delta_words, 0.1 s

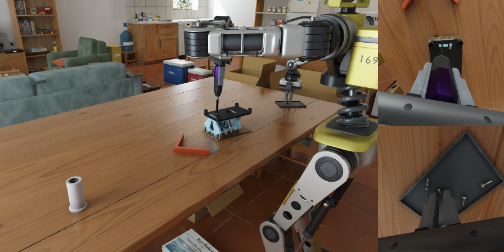R 559 499 1577, 0 100 0, 87 0 -49, 10. L 119 279 1137, -1 100 0, -28 0 96, 32. Base. Camera 520, 0 38 92, 100 -1 0

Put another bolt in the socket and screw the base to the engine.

R down 6 tipaway 0 close 10 L down 1 away 1 tipaway 0 close 10 B500500500
